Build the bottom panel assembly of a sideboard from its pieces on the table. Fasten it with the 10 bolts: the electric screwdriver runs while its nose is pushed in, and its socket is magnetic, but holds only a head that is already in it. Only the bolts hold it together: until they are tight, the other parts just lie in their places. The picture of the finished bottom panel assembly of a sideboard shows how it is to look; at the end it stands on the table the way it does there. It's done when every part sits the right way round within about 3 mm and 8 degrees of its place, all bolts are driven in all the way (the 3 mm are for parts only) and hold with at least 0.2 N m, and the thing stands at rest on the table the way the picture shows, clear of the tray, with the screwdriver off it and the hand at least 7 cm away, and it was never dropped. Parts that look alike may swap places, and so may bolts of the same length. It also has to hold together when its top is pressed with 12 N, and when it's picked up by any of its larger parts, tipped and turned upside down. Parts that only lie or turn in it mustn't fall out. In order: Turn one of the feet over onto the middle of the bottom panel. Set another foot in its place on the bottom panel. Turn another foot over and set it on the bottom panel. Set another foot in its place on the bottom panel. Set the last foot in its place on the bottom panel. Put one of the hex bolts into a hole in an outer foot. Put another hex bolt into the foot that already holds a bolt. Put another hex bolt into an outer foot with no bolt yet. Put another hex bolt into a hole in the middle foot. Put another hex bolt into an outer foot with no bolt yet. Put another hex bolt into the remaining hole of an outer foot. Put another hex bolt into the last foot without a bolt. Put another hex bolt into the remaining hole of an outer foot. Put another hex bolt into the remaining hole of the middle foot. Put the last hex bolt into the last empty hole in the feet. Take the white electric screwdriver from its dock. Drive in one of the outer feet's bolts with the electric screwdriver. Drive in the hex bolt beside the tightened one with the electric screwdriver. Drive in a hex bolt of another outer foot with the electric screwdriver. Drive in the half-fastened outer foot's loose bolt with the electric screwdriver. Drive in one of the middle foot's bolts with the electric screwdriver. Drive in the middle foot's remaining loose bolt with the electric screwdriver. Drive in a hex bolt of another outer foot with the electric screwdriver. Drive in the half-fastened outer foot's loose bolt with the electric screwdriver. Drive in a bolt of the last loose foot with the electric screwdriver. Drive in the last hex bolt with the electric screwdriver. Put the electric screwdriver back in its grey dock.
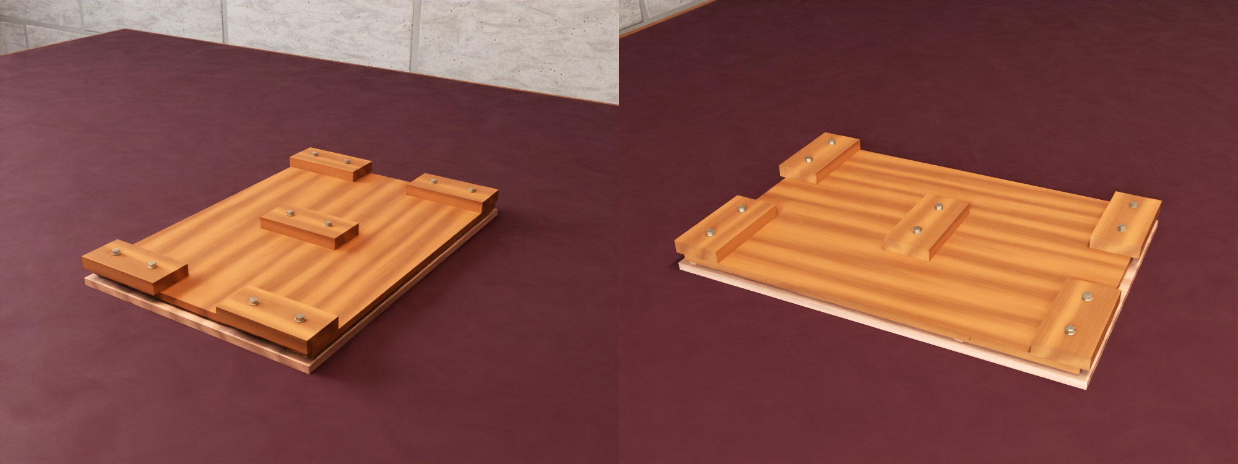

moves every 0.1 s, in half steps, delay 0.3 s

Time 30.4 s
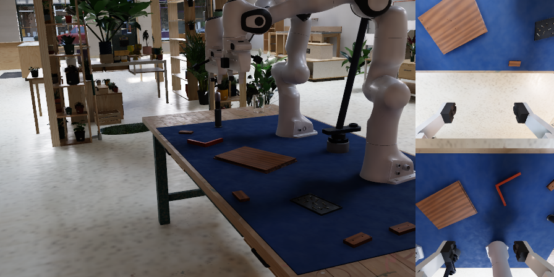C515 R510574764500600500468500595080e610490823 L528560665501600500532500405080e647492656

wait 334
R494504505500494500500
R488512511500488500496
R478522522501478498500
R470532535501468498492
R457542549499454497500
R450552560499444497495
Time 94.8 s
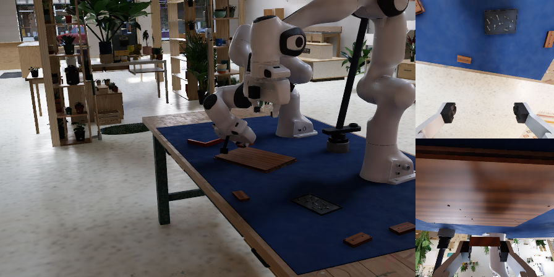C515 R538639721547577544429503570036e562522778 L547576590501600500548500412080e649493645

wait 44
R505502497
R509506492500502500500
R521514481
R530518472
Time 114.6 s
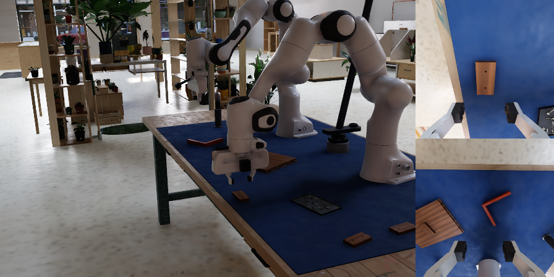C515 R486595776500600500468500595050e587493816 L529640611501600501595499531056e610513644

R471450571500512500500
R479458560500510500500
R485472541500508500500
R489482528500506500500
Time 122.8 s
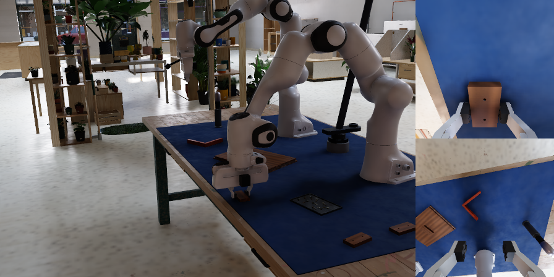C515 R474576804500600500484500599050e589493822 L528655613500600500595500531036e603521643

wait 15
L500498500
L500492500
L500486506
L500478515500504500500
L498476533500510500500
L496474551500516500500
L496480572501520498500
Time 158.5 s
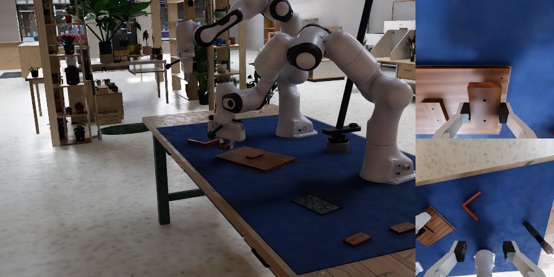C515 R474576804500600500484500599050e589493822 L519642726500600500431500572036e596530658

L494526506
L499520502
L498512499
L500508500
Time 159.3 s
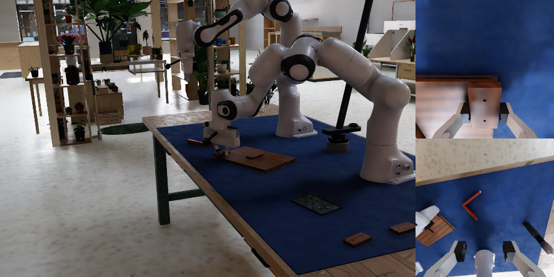C515 R474576804500600500484500599050e589493822 L514651730500600499431500572036e591539663

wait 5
L500502500500500500515
L500502500500500500514
hold
hold
hold
hold
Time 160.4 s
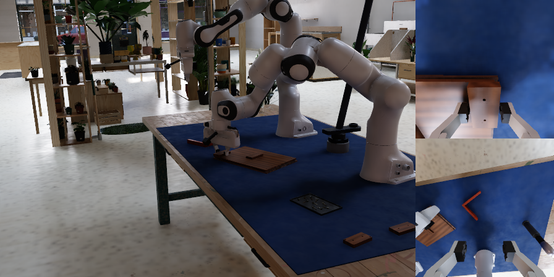C515 R474576804500600500484500599050e589493822 L514651730500600499431501572048e591540663

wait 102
L500496500
L500492500
L501484498
L504478493e505486485
L508472482
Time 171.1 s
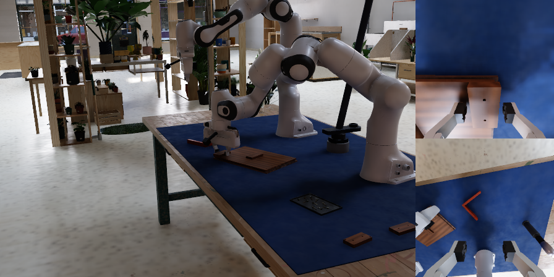C515 R474576804500600500484500599050e589493822 L514651730500600499431501572050e591540663

L513470464501502498500
L521470448501502498504
L531476430499502497500
L539482418499502497500
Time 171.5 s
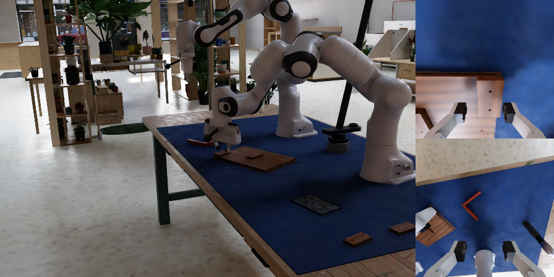C515 R474576804500600500484500599050e589493822 L516646728499600499431500572050e592536661

L542484408499502497500
L541488404499502496500
L537490403499502496500
L530492400499502496503
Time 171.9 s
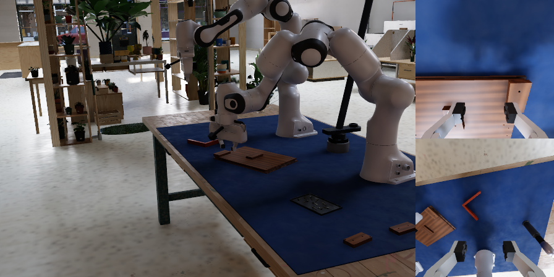C515 R474576804500600500484500599050e589493822 L522641713500600498432501573054e598526653

L520492397499504496500
L508494396
L498496394499502496500
L492496394499502496503
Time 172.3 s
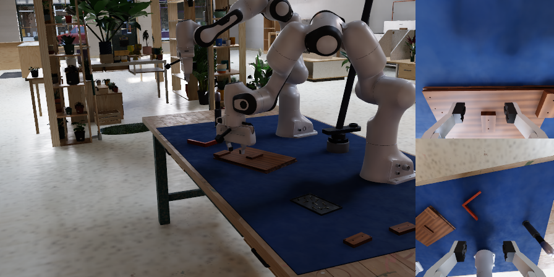C515 R474576804500600500484500599050e589493822 L529639692501600498433502575054e606517643

L489498396499502496497
L491498396
L494498395499502497500
L498498394
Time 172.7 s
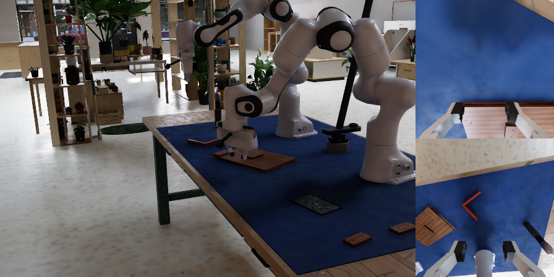C515 R474576804500600500484500599050e589493822 L529638670503600498435504576054e611514635

L502500396501502498500
L508500396
L511498394501502498505
L516496396
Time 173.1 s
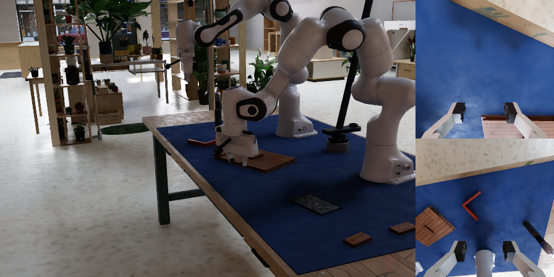C515 R474576804500600500484500599050e589493822 L528637648505600497437505577054e615514628

L520498397501500496500
L524500398501500496497
L528500398501502498500
L532498399501502498500
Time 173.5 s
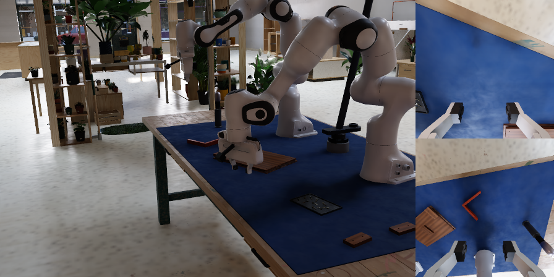C515 R474576804500600500484500599050e589493822 L531637627506600498438505578059e620513621

L536498400
L542498402501500498500
L545500403501502498500
L549500406501502498500
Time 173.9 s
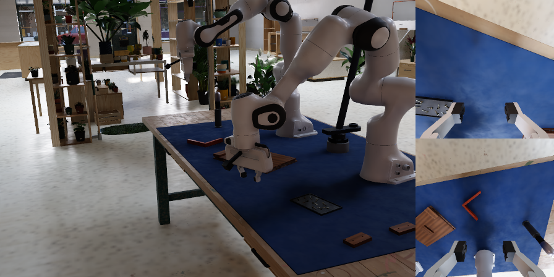C515 R474576804500600500484500599050e589493822 L537637605508600499439505579056e625513615

L552502409501502498500
L556500411
L557498413503500499500e535500475
L561496414503500499500
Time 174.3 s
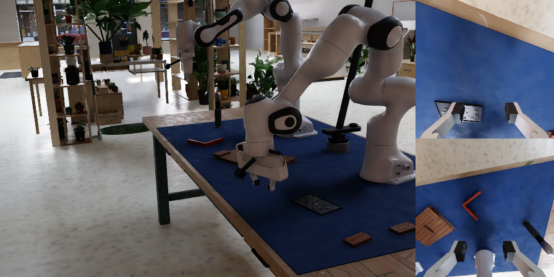C515 R474576804500600500484500599050e589493822 L547637585509600500440505580056e631513610

L564498418503502499500
L567500421501502498500
L573502422503502497500
L576502426
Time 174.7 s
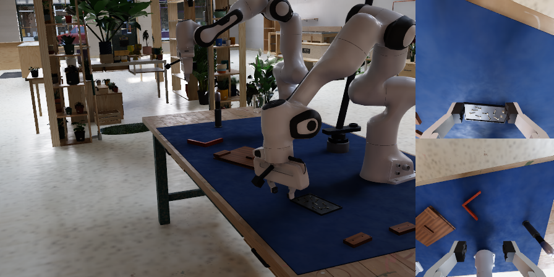C515 R474576804500600500484500599050e589493822 L559636567510600502441504581056e638512605

L577504430503502499500
L579506435503502499500
L583508436503502499500
L585508437503502499500
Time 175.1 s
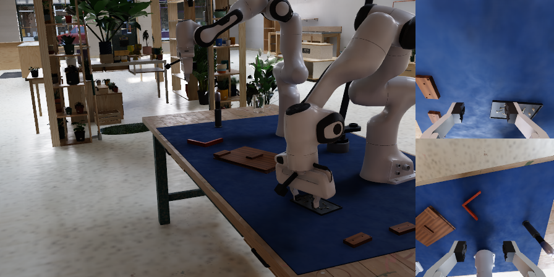C515 R474576804500600500484500599050e589493822 L575637551511599503443503582056e645513602

L581510442504502499500
L571510447
L561510454502500501500
L545506464
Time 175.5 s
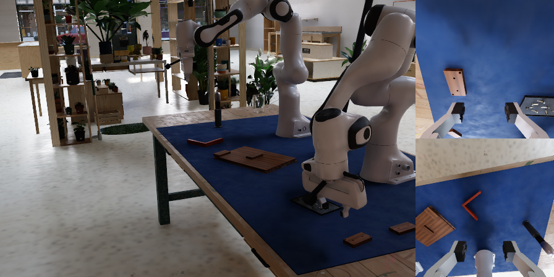C515 R474576804500600500484500599050e589493822 L592638538511599506445502583056e652513599

L531506474503500499500
L516502484
hold
hold
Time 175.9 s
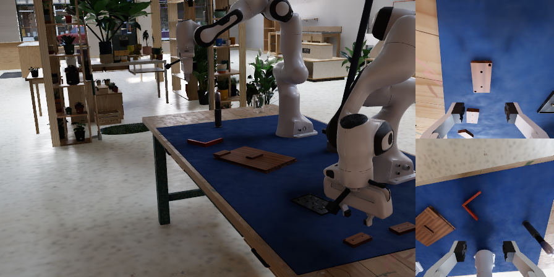C515 R474576804500600500484500599050e589493822 L604640529511599507445500584056e658515596

hold
hold
L500500500
hold
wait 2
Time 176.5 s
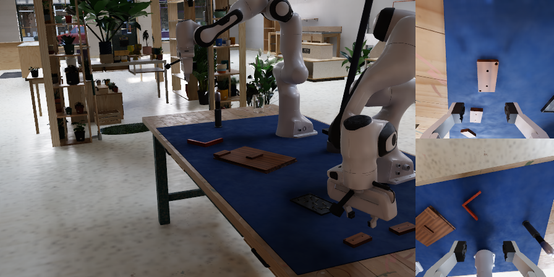C515 R474576804500600500484500599050e589493822 L605640528512599508445500584056e658516595

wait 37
L496504499501500498500
L492510498504502495500
L485518495506502489500
L482524490509500484500
L476532490510500482500
L478538491510500482500
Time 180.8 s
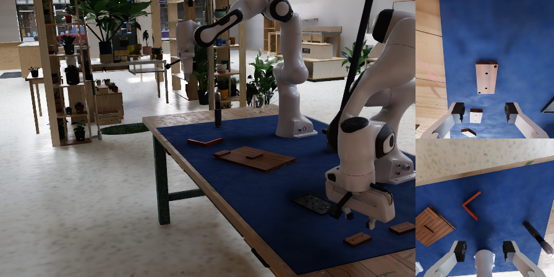C515 R474576804500600500484500599050e589493822 L604642527514599510446499584056e657517594

L481536494509502486500
L489532496505502491500
L495524496502500494500
L496520499501500498500
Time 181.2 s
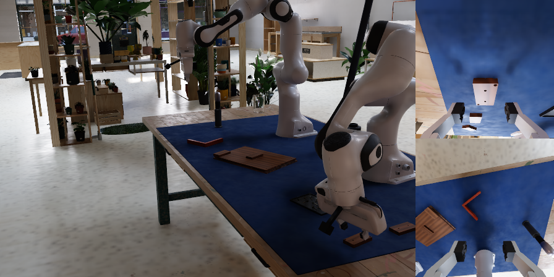C515 R474576804500600500484500599050e589493822 L600649525526595517446500584056e651526589

L501512498
L500508500
hold
hold
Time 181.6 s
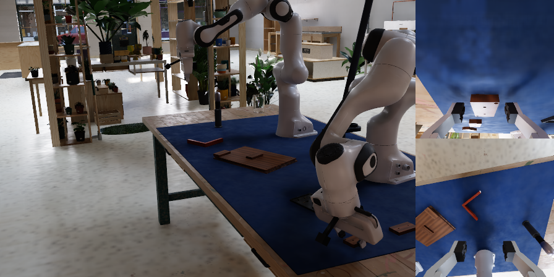C515 R474576804500600500484500599050e589493822 L599654525529594519446500584056e648531586

L500500500500500500494
hold
hold
L500500500500500500494
L500500500500500500494
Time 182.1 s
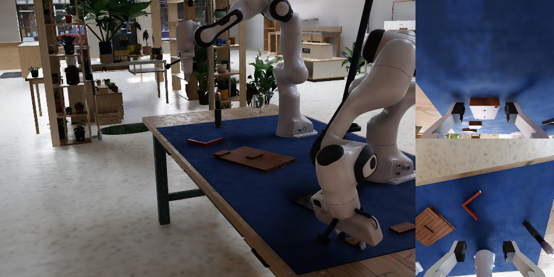C515 R474576804500600500484500599050e589493822 L599654525529594519447500584056e647532585

L500500500500500500494
L500500500500500500494
L500500500500500500494
L500500500500500500494
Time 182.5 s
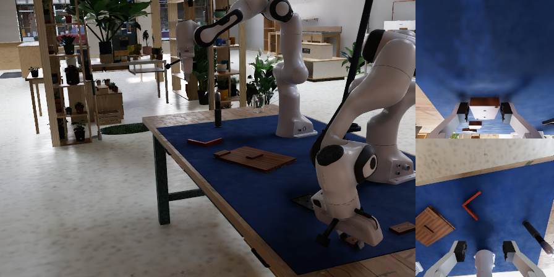C515 R474576804500600500484500599050e589493822 L599654525529594519446500584044e647532585

hold
hold
L498500499500500500494
hold
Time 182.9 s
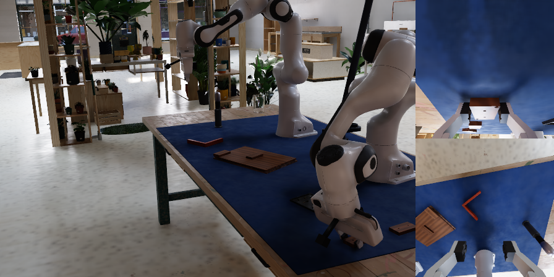C515 R474576804500600500484500599050e589493822 L599654525529594519446500584036e647532585

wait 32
L500498500
L500494500
L499488502
L496478507497496497500
L491466514494492492500
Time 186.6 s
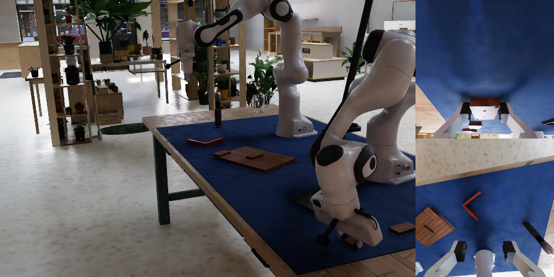C515 R474576804500600500484500599050e589493822 L598654525529594519446500584036e647532585

L482454524488488486500
L476446534483484480500
L466442546475478473500
L462446555468474469500e458466545
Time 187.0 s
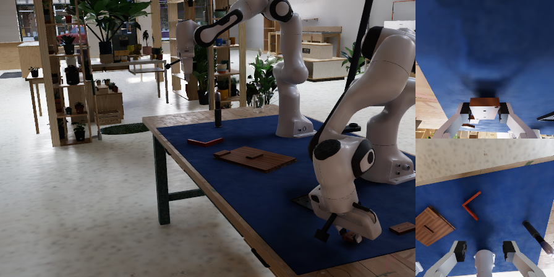C515 R474576804500600500484500599050e589493822 L597650526531594517444503583036e647529587

L454456559460472468500
L450464558455472471500
L446472556451476476500
L446480552447478481500
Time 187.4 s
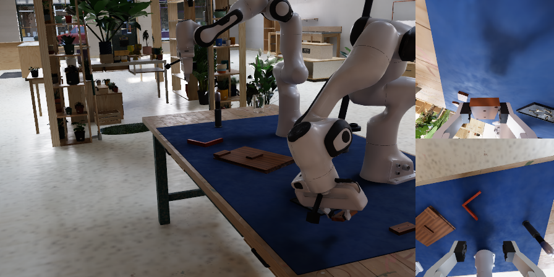C515 R474576804500600500484500599050e589493822 L591639535545589507434527570036e640521596

L444486549445482489500
L444486549442484492500
L446486552440488498500
L448488557440490504500
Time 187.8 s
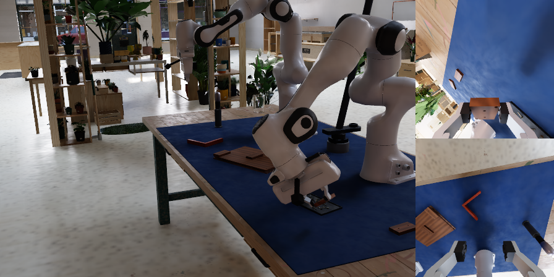C515 R474576804500600500484500599050e589493822 L581633547561579488431560541036e629518605

L453488561442494511500
L457490564443496515500
L459492563443498520500
L463494564444500524500
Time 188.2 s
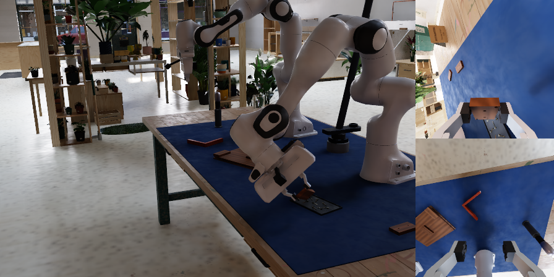C515 R474576804500600500484500599050e589493822 L570630557565566463429571503036e620517614

L465500564447504529500
L467508565450506532500e481502534
L469518564455508536500
L472526560459510537500
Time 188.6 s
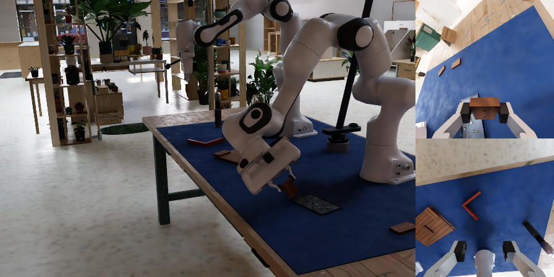C515 R474576804500600500484500599050e589493822 L561628571558554439421555474036e614516624

L477530553466510533500
L484530543473508527500
L491530529481506519500
L492530518489504513500
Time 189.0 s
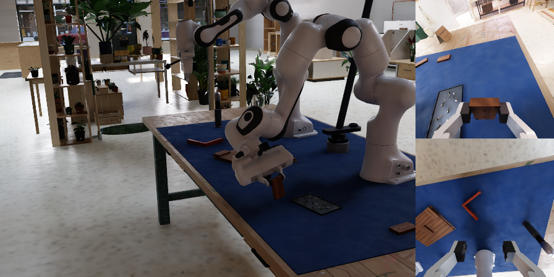C515 R474576804500600500484500599050e589493822 L554631584541542419409521465036e610517631

L496524507
L497518503499502502500
L500512500
L500508500500500500520
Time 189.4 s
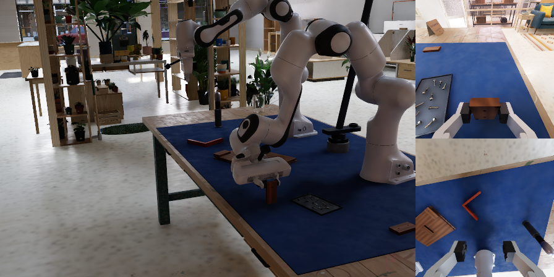C515 R474576804500600500484500599050e589493822 L552637590531535412406501467036e605521635

hold
hold
hold
hold
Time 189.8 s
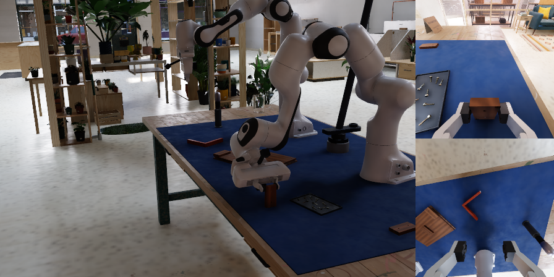C515 R474576804500600500484500599050e589493822 L551640591531534411405500468036e603523635

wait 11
L500500500506500502500
L500500500513500504500
L501498496522500509500
L501500496532500510500
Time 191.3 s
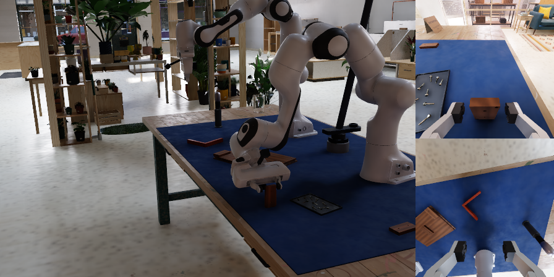C515 R474576804500600500484500599050e589493822 L551640591531535411406500467056e603523635

L502500494544500514500
L503500497553500517500
L504498495557498520500
L502498494558498521500
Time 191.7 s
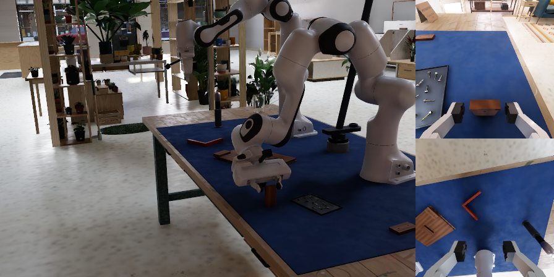C515 R474576804500600500484500599050e589493822 L552640590528549418405500467056e608518632

L502500494558500521500
L502500494560500521500
L501500496560500521500e549494451
L499498496558500521500
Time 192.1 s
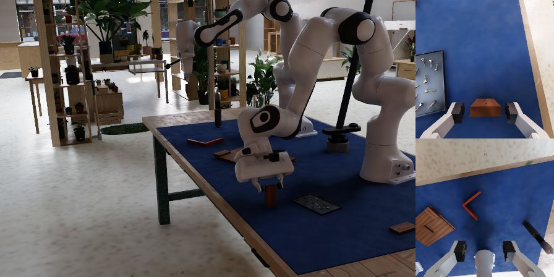C515 R474576804500600500484500599050e589493822 L552640590520579443406500467056e620511626

L501500496558498521500
L501502496558498521500
L502502494558498521500
L499500496560500521500e570546407
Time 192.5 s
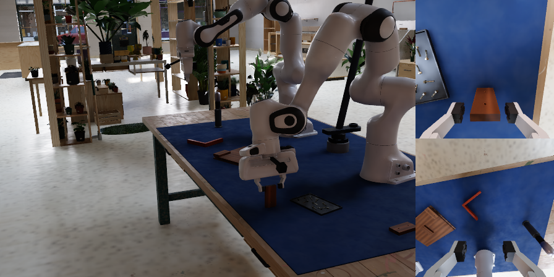C515 R474576804500600500484500599050e589493822 L552640589507598480405500468056e630509617

L499500496560500521500
L501500496560498521500
L501498498558498521500
L501500496555498518500
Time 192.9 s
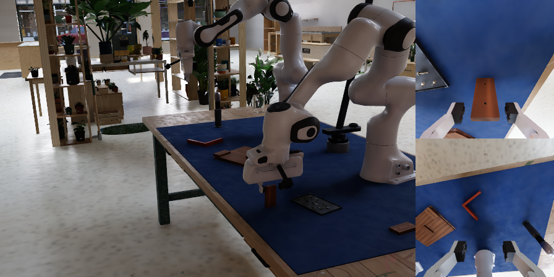C515 R474576804500600500484500599050e589493822 L552640589493598521405500468056e641514602

L499500497548500515500
L501500498538500514500
L501498498526500510500
L503500499517500505500
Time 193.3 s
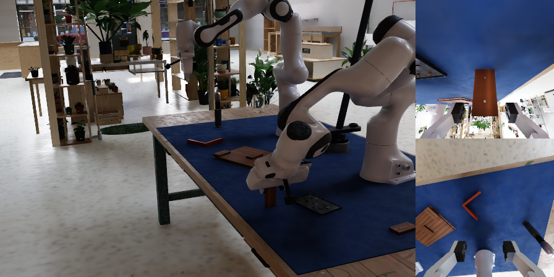C515 R474576804500600500484500599050e589493822 L552640588480580557406500467056e655529586

hold
L500500500
hold
hold
